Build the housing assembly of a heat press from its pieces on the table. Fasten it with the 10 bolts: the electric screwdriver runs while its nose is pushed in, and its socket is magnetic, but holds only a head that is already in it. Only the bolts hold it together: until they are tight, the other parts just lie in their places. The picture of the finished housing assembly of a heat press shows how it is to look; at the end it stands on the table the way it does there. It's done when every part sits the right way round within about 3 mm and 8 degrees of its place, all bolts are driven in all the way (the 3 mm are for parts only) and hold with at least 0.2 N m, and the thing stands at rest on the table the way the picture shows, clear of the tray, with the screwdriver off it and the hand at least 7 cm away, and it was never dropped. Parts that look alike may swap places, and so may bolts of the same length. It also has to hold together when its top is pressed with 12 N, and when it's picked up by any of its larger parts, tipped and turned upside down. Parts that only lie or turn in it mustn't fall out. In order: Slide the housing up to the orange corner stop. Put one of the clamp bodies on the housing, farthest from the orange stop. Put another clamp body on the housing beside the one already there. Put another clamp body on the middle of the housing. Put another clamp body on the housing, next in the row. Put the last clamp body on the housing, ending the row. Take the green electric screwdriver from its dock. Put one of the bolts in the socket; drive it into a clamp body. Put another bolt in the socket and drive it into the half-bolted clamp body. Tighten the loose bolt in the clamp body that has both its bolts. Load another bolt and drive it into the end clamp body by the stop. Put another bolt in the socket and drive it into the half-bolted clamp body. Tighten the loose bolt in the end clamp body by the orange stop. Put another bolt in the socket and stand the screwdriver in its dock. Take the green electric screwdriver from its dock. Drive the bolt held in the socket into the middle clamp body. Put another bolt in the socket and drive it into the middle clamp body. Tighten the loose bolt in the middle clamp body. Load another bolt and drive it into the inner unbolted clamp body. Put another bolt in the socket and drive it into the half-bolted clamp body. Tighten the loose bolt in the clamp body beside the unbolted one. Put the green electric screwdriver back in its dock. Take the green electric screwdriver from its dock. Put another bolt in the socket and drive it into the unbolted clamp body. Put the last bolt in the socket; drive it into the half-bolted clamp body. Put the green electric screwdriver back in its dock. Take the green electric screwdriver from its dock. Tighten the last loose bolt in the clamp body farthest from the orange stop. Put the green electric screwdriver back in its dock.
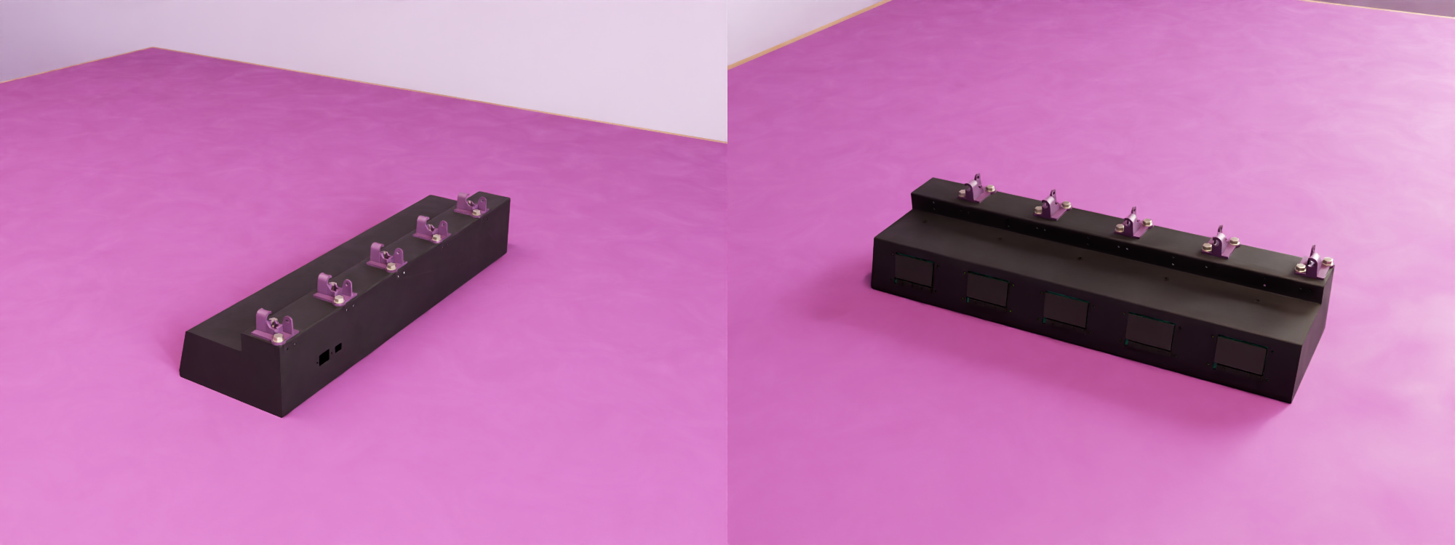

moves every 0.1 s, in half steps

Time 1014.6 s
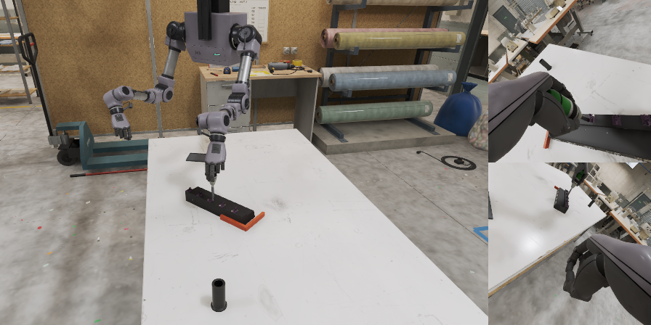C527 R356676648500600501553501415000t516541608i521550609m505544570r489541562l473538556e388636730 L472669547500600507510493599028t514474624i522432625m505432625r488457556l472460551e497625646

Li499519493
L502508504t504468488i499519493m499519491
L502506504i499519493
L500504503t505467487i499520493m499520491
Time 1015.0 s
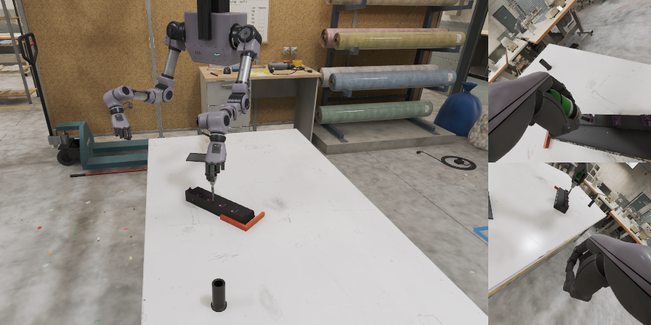C527 R356676648500600501553501415000t516541608i521550609m505544570r489541562l473538556e388636730 L472669547500600507510493599028t514474624i522432625m505432625r488457556l472460551e497625646

L500502503t505466487i499520493
L499502501t505465486i499521493
L500500500i499521493
Lt505466487i499520493
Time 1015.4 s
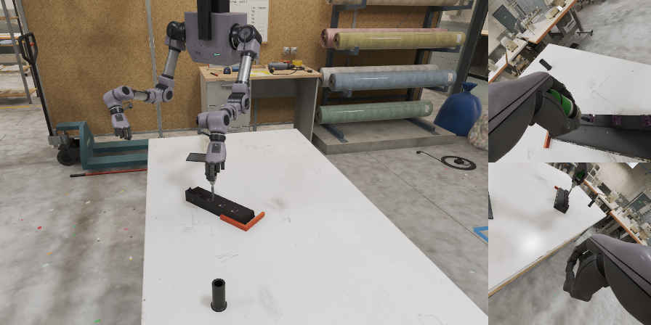C527 R356676648500600501553501415000t516541608i521550609m505544570r489541562l473538556e388636730 L472669547500600508510492599027t515474624i522432625m505432625r488457556l472460551e497625645

Li499520493
Li499520493
Lt504468488i499520494m499519491
Li499519494
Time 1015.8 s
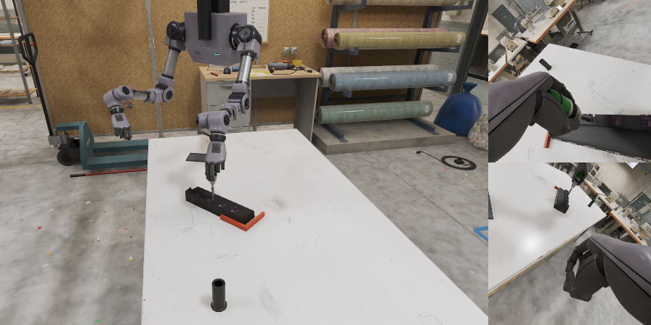C527 R356676648500600501553501415000t516541608i521550609m505544570r489541562l473538556e388636730 L472669547500600508510492599028t515474624i522432625m505432625r488457556l472460551e497624645

Lt504469489i499519494m499519492
Lt504470490i500518494m499518492
Li500518494m499518492
Lt504471490i500518494m499518492
Li500518494m499517492
Lt504470490i500518494m499518492
Lt504468488i499519493m499519491
Lt504467488i499520493
Li499520494
Lt504466487i499520493m499520491
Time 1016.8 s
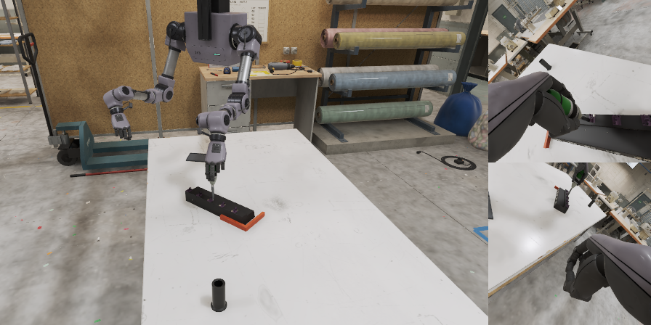C527 R356676648500600501553501415000t516541608i521550609m505544570r489541562l473538556e388636730 L472669547500600508510492599028t514474624i522432625m505432625r488457556l472460551e497624645

Li499520493
Lt504467488i499520493
Li499520493
Li499520493
Lt504468488i499519493m499519491
Li499519493m499519491
Li499519494
Li499519494
Lt505467488i499520494m499520491
Li499520494
Li499520493
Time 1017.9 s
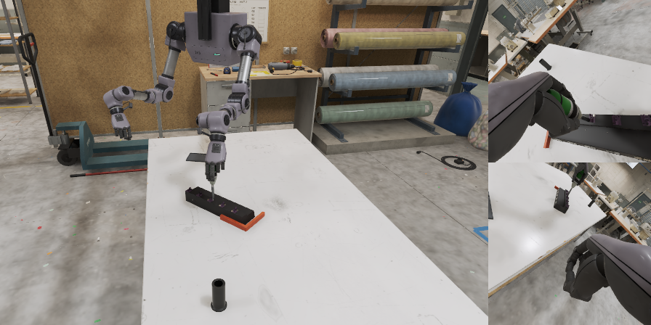C527 R356676648500600501553501415000t516541608i521550609m505544570r489541562l473538556e388636730 L472669547500600508510492599028t515474624i522432625m505432625r488457556l472460551e497624645

Lt504468488i499519493m499519491
Lt504469489i499519494m499519492
Li499518494m499518492
Li499519494
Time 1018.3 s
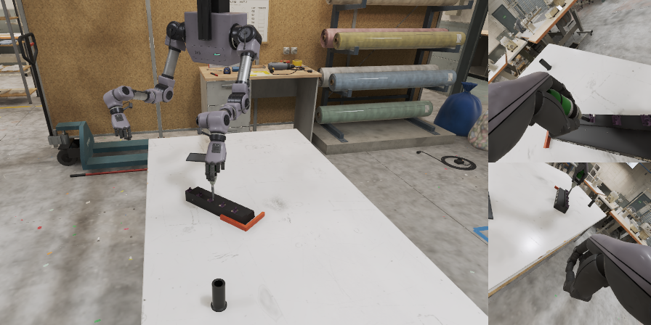C527 R356676648500600501553501415000t516541608i521550609m505544570r489541562l473538556e388636730 L472669547500600508510492599028t515475624i522432625m505432625r488457556l472460551e497624645

Li499519494m499519492
Li499519494m499519492
Li499519494
Li499519494m499518492
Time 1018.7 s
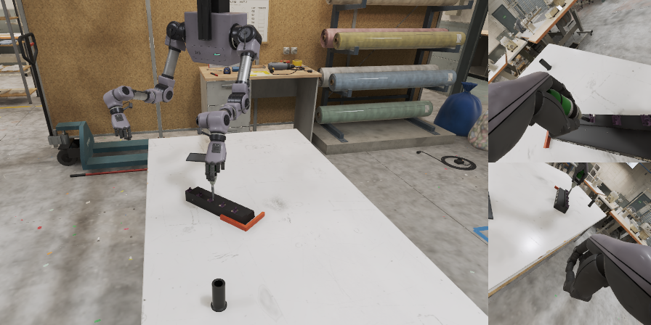C527 R356676648500600501553501415000t516541608i521550609m505544570r489541562l473538556e388636730 L472669547500600508510492599028t515475624i522432625m505432625r488457556l472460551e497624645

Li499518494m499518492
Li500518494m499518492
Lt504470490i500518494m499518492
Lt504470489i499518494m499518492
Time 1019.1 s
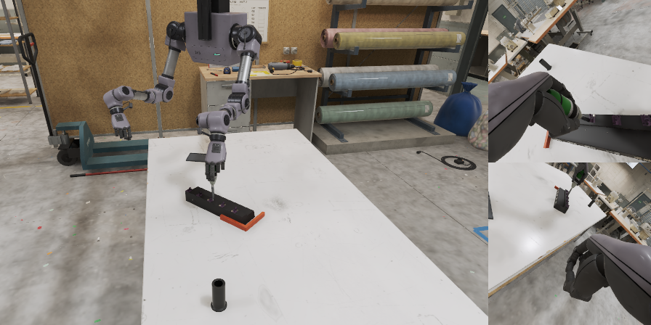C527 R356676648500600501553501415000t516541608i521550609m505544570r489541562l473538556e388636730 L473669547500600508510492599028t515475624i522432625m505432625r488457556l472460551e497624645

Li499519494m499518492
Li499519494m499518492
Lt504469489i499519494m499519492
Lt504468489i499519494
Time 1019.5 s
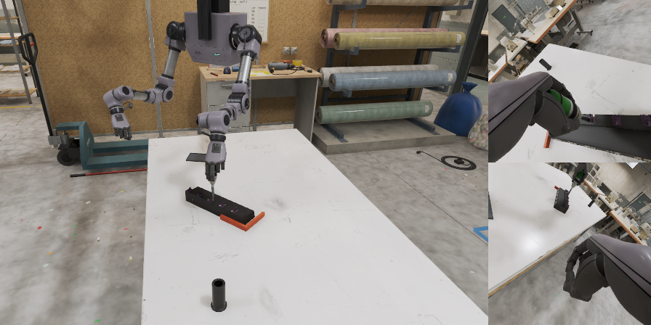C527 R356676648500600501553501415000t516541608i521550609m505544570r489541562l473538556e388636730 L472669547500600508510492599028t515474624i522432625m505432625r488457556l472460551e497624645

Li499519494
Lt504469489i499519494
Li499519494
Li499518494m499518492
Li499518494m499518492
Li500518494m499518492
Li499519494m499518492
Li499519494
Li499519494
L500500503i499519494m499518492
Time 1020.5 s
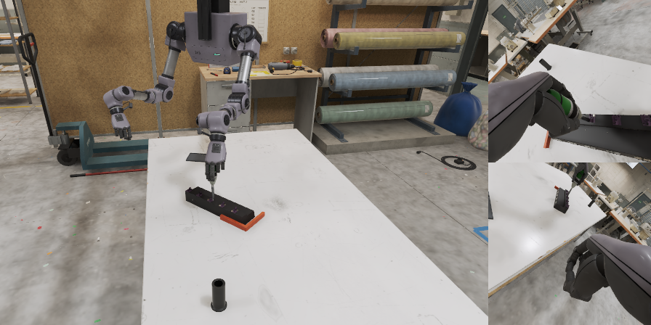C527 R356676648500600501553501415000t516541608i521550609m505544570r489541562l473538556e388636730 L472669547500600508510492599028t515475624i522432625m505432625r488457556l472460551e497624645

L499500504i499518494m499518492
L499500501i499518494m499518492
L497498497i499519494m499519492
Li499519494
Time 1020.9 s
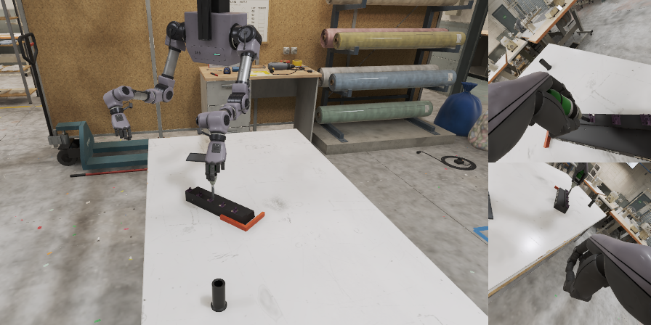C527 R356676648500600501553501415000t516541608i521550609m505544570r489541562l473538556e388636730 L472669547500600508510492599028t514475624i522432625m505432625r488457556l472460551e497625646

L498498496i499518494m499518492
L501498499i500518494m499518492
L503498500t504470490i500518494m499518492
L501498501i500518494m499518492
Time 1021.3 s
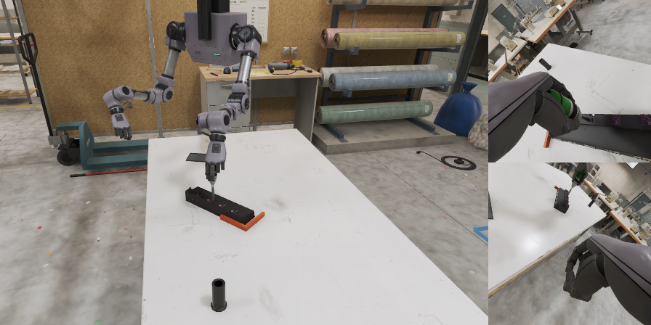C527 R356676648500600501553501415000t516541608i521550609m505544570r489541562l473538556e388636730 L473669547500600508510492599028t514475624i522432625m505432625r488457556l472460551e497624645

Li499518494m499518492
L499500501i499518494m499518492
L497500500i499518494m499518492
L499500499i499518494m499518492
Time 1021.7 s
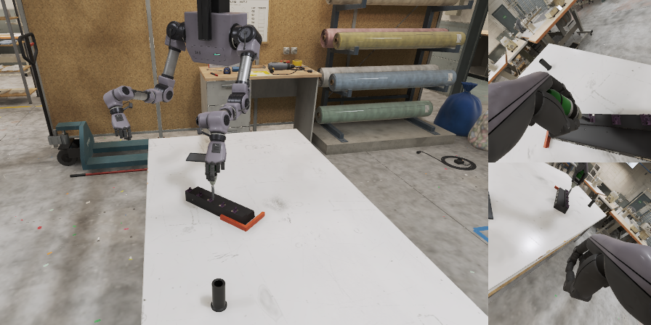C527 R356676648500600501553501415000t516541608i521550609m505544570r489541562l473538556e388636730 L472669547500600508510492599028t514475624i522432625m505432625r488457556l472460551e497625646

Li499518494m499518492
L500498500i500518494m499518492
Li500518494m499518492
Li499518494m499518492
Li499518494m499518492
Li500518494m499518492
Li500518494m499518492
Li500518494m499518492
Li500518494m499518492
Li499518494m499518492
Li499518494m499518492
Li499518494m499518492
Li500518494m499518492
Li500518494m499518492
Li500518494m499518492
Li500518494m499518492
Li499518494m499518492
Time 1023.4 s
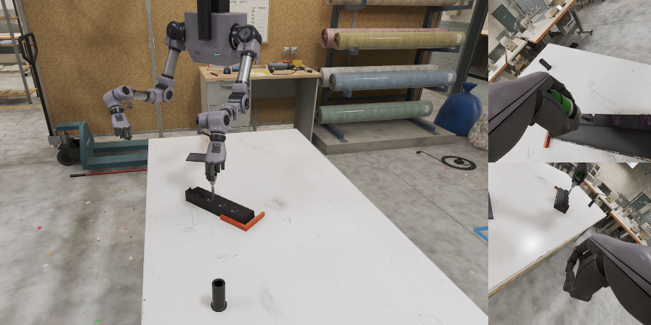C527 R356676648500600501553501415000t516541608i521550609m505544570r489541562l473538556e388636730 L472669547500600508510492599028t514475624i522432625m505432625r488457556l472460551e497625645

Li499518494m499518492
Li499518494m499518492
Li500518494m499518492
Li500518494m499518492
Li500518494m499518492
Li500518494m499518492
Li499518494m499518492
Li499518494m499518492
Li499518494m499518492
Li500518494m499518492
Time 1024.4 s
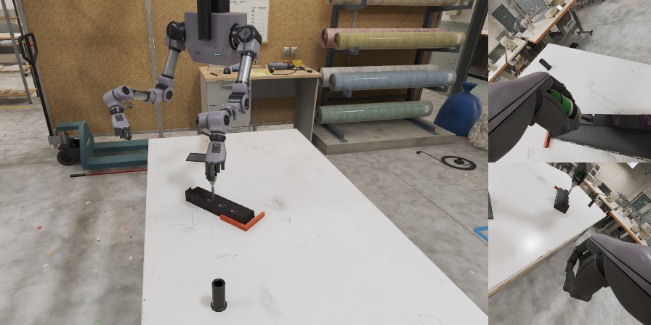C527 R356676648500600501553501415000t516541608i521550609m505544570r489541562l473538556e388636730 L472669547500600508510492599028t514475624i522432625m505432625r488457556l472460551e497625645

Li500518494m499518492
Li500518494m499518492
Li499518494m499518492
Li499518494m499518492
Li499518494m499518492
Li500518494m499518492
Li500518494m499518492
Li500518494m499518492
Li499518494m499518492
L500500500i499518494m499518492
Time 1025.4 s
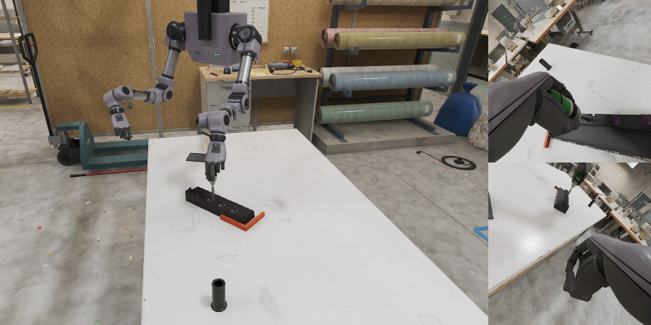C527 R356676648500600501553501415000t516541608i521550609m505544570r489541562l473538556e388636730 L472669547500600508510492599028t514475624i522432625m505432625r488457556l472460551e497625645

L500504500i499518494m499518492
L500506503i500518494m499518492
L499508504t504469489i500518494m499518492
L500512506i499518494m499518492
L500512506i499519494m499518492
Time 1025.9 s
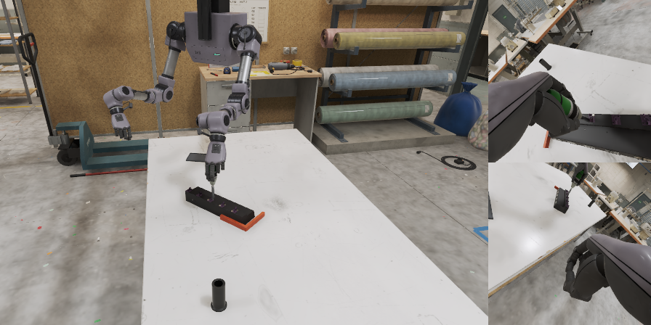C527 R356676648500600501553501415000t516541608i521550609m505544570r489541562l473538556e388636730 L472669547500600508510492599028t514475624i522432625m505432625r488457556l472460551e497625646

L500510506t504468489i499519494m499519492
L500510506t505468488i499519493m499519491
Li499519493m499519491
Li499519494
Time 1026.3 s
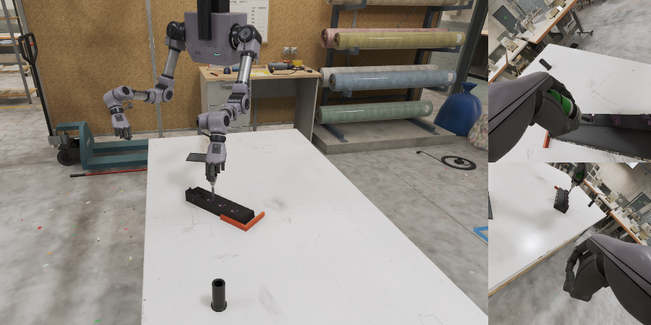C527 R356676648500600501553501415000t516541608i521550609m505544570r489541562l473538556e388636730 L473670547500600507510493599028t515475624i522432625m505432625r488457556l472460551e497625646

Lt504467487i499519493
Lt505465487i499520493m499520491
Li499520493
Li499520493
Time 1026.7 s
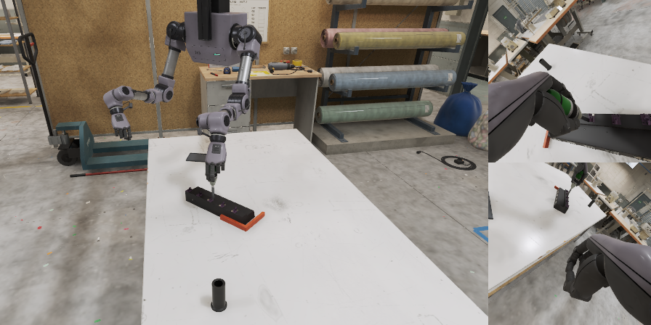C527 R356676648500600501553501415000t516541608i521550609m505544570r489541562l473538556e388636730 L473670547500600507510493599027t515474624i522432625m505432625r488457556l472460551e497625646

Lt504466487i499520493
Lt504468489i499519494m499519492
Lt504469489i499518494m499518492
Lt504470489i500518494m499518492
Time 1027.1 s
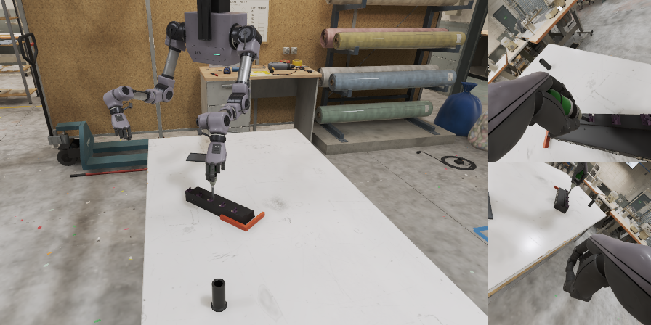C527 R356676648500600501553501415000t516541608i521550609m505544570r489541562l473538556e388636730 L473670547500600507510493599028t514475624i522432625m505432625r488457556l472460551e497625646

Lt504470490i500518494m499518492
Lt504471490i500518494m499518492
Lt504468489i499519494m499519492
Lt504468488i499519493m499519491
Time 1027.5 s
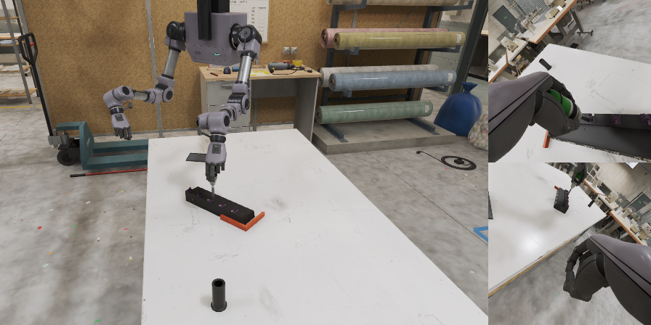C527 R356676648500600501553501415000t516541608i521550609m505544570r489541562l473538556e388636730 L473670547500600507510493599028t514475624i522432625m505432625r488457556l472460551e497625646

Li499519493
Li499519493m499519491
Lt504467488i499519494
Lt505466487i499520493m499520491
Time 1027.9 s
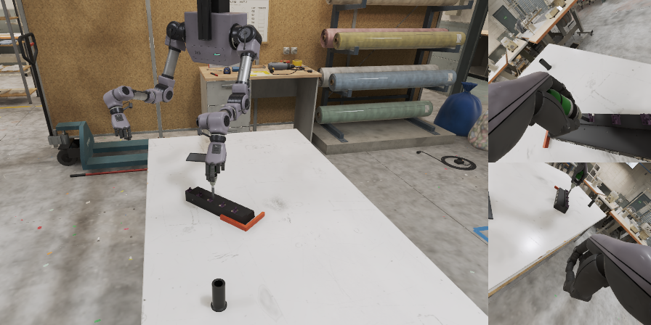C527 R356676648500600501553501415000t516541608i521550609m505544570r489541562l473538556e388636730 L473670547500600507510493599027t514474624i522432625m505432625r488457556l472460551e497625646

Li499520493
L499510504i499520493
L499512504i499520493
L500514506i499520493
L500514506i499520493
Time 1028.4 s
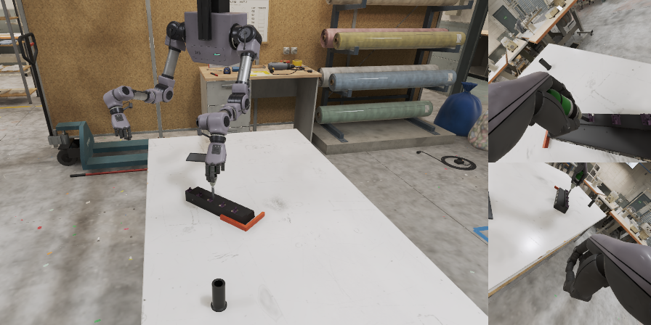C527 R356676648500600501553501415000t516541608i521550609m505544570r489541562l473538556e388636730 L472670547500600507510493599027t514474624i522432625m505432625r488457556l472460551e497625646

L500514506i499520493
L500514506i499520493
Li499520493
Li499520493
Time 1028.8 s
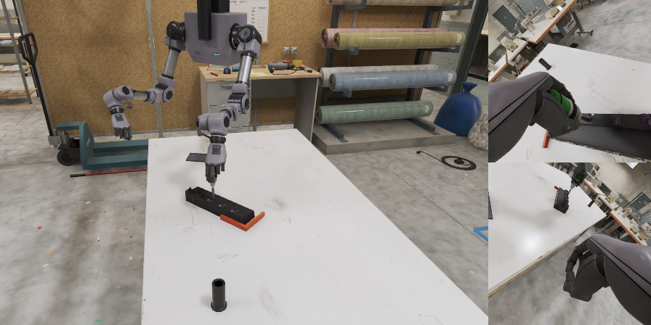C527 R356676647500600501553500415000t516541608i521550609m505544570r489541562l473538556e388636730 L473671547500600507510493599027t515475624i522432625m505432625r488457556l472460551e497625646

Li499520493
Li499520493
L500512506i499520493
Lt500466487i499521493
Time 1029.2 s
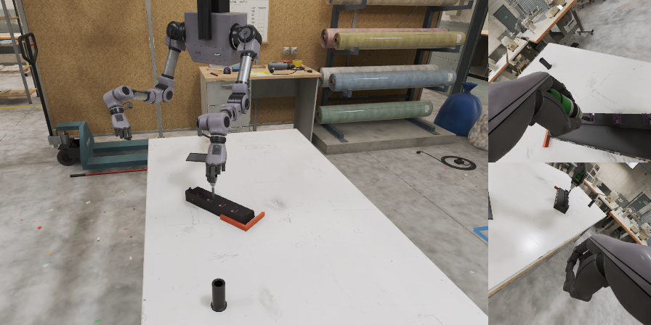C527 R356676647500600501553500415000t516541608i521550609m505544570r489541562l473538556e388636730 L473671547500600507510493599027t518475624i522432625m505433625r488457556l472460551e497625646

Li499521493
Li499521493
Li499521493
Li499520493
